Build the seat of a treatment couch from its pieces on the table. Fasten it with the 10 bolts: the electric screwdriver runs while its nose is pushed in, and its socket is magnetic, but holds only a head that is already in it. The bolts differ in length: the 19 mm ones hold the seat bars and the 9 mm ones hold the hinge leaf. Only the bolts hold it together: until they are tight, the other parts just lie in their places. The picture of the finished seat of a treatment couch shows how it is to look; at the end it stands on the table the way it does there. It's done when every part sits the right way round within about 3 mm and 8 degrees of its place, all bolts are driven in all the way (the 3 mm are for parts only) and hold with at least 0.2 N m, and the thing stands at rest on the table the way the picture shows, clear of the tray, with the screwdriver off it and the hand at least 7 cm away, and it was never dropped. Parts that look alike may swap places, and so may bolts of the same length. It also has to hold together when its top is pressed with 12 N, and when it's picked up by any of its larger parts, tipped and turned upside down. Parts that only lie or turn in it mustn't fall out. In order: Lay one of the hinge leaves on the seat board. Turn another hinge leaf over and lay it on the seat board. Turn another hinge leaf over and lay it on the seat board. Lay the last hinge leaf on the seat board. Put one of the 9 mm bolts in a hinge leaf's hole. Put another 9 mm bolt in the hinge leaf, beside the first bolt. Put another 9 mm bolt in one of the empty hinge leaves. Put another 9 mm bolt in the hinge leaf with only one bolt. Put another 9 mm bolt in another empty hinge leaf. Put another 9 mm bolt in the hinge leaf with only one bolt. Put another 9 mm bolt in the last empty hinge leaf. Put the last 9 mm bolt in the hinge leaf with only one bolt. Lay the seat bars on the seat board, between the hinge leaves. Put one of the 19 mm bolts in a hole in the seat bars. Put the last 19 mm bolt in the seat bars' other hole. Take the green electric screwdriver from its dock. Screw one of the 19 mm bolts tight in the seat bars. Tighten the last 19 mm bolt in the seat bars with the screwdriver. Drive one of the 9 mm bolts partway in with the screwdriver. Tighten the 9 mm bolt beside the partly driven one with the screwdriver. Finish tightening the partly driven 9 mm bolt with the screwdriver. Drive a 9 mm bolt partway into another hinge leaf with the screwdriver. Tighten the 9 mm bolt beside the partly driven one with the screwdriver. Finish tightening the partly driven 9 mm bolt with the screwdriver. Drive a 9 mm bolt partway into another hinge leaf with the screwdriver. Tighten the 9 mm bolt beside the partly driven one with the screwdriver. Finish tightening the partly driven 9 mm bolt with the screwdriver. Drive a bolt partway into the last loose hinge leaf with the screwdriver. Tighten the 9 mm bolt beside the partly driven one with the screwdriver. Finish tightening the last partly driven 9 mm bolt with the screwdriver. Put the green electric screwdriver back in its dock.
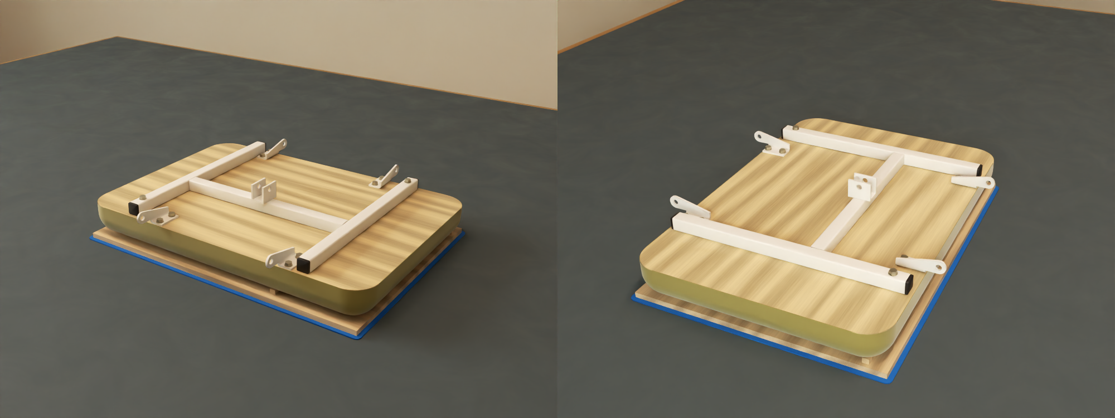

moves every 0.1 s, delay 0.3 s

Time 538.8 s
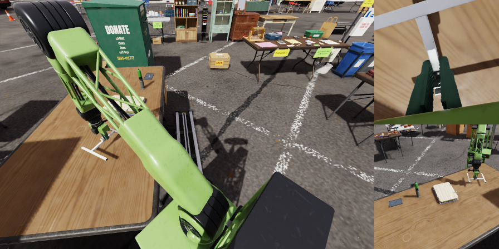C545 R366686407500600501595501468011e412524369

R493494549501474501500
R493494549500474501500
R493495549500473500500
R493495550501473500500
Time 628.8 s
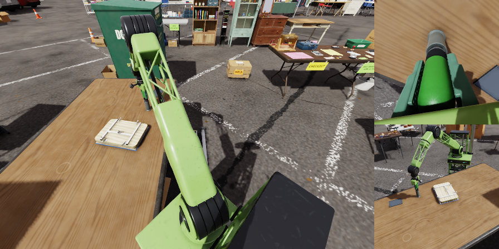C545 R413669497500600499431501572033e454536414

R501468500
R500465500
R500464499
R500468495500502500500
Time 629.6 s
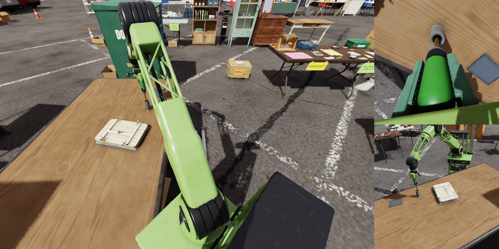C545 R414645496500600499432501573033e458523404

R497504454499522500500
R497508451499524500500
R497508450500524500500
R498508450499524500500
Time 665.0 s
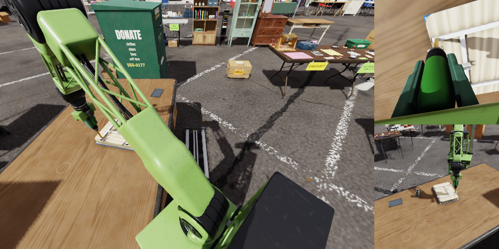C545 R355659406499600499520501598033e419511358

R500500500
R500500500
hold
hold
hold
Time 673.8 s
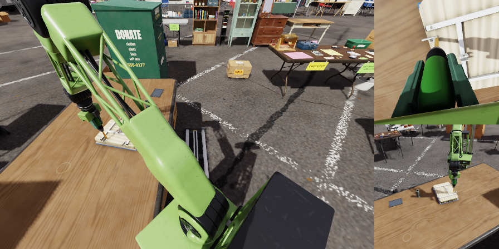C545 R363659405498600500520501598033e423508358

hold
hold
R500500500
hold
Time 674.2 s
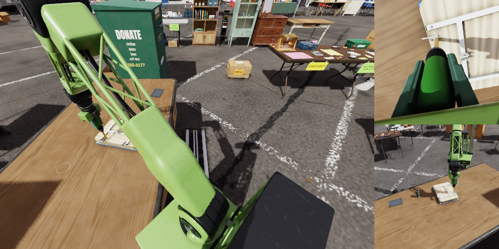C545 R364660405499600499520501598033e423508358

hold
hold
hold
hold
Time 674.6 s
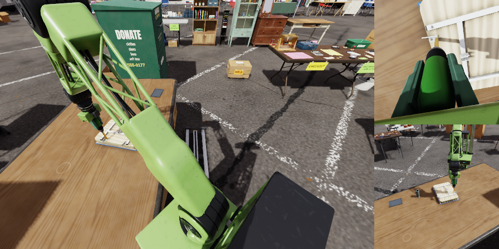C545 R364660405499600499520501598033e423508358

hold
hold
hold
hold
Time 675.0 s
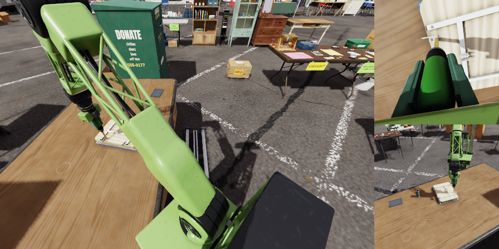C545 R364660405499600499520501598033e423508358

hold
hold
hold
hold
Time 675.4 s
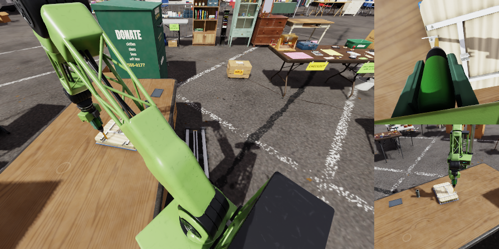C545 R364660405499600499520501598033e423508358

hold
R500501500
R500502500
R500503500
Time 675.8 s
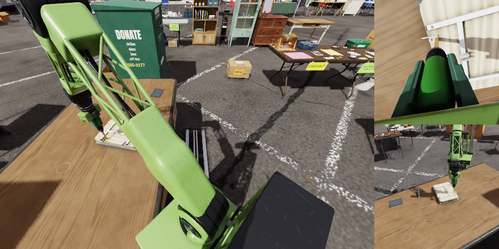C545 R364660405499600499520501598033e423508358

R500504500
hold
R500503500
R500503500
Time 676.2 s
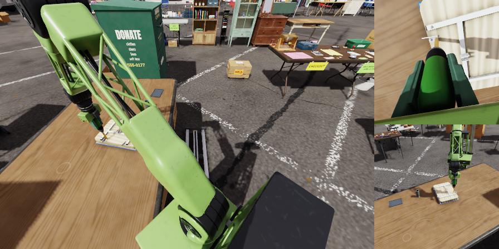C545 R364660405499600499520501598033e423509358

hold
hold
R500503500
hold
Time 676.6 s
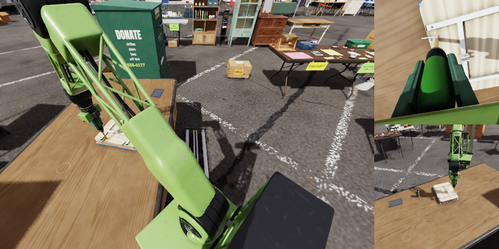C545 R364660405499600499520501598033e422509358

hold
R500503500
hold
hold
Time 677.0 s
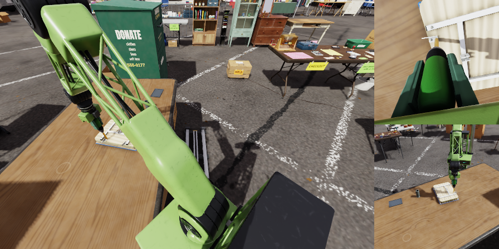C545 R364660405499600499520501598033e422509358

R500503500
hold
hold
hold
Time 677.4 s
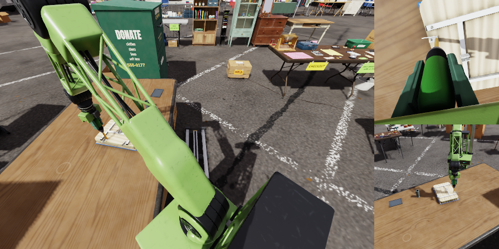C545 R364660405499600499520501598033e422509359

hold
hold
hold
hold
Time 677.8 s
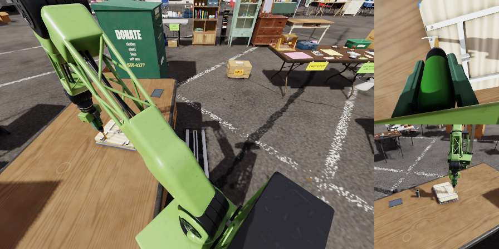C545 R364660405499600499520501598033e422509359

hold
hold
hold
R500502500
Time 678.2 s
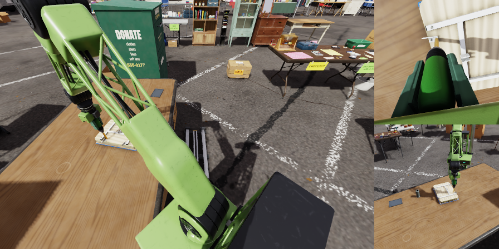C545 R364660405499600499520501598033e422509359

R500501500
R500500500
R500499500
hold
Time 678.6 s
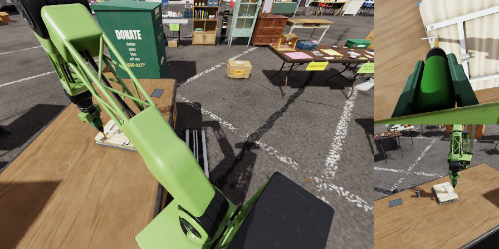C545 R364661405499600499520501598033e422509359

hold
hold
hold
hold
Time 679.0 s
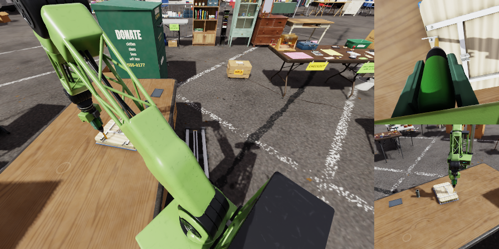C545 R364660405499600499520501598033e423509358

hold
hold
hold
hold
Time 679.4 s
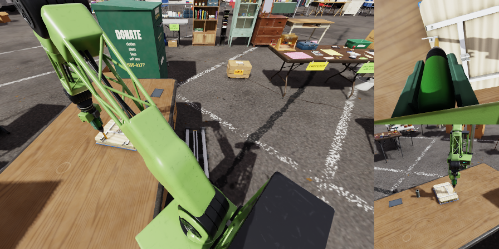C545 R364660405499600499520501598033e423509358

hold
hold
hold
hold
hold
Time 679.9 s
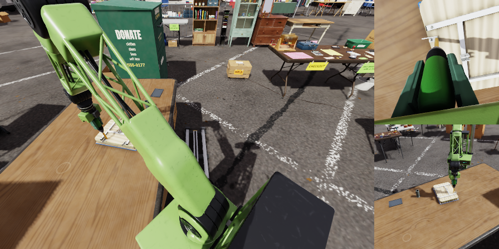C545 R364660405499600499520501598033e423509358

hold
hold
hold
hold
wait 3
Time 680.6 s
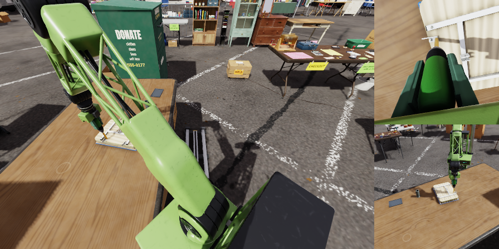C545 R364660405499600499520501598033e423509358

hold
hold
hold
hold
hold
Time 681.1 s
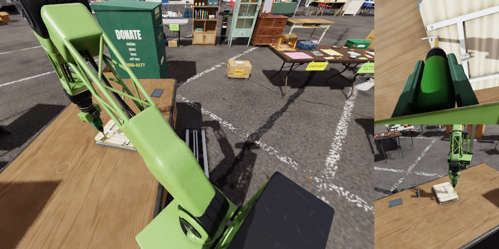C545 R364660405499600499520501598033e423509358

hold
hold
hold
hold
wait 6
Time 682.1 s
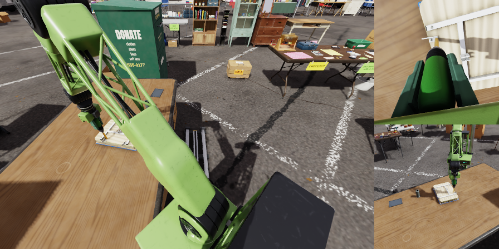C545 R364660405499600499520501598033e423509358

hold
hold
hold
hold
hold
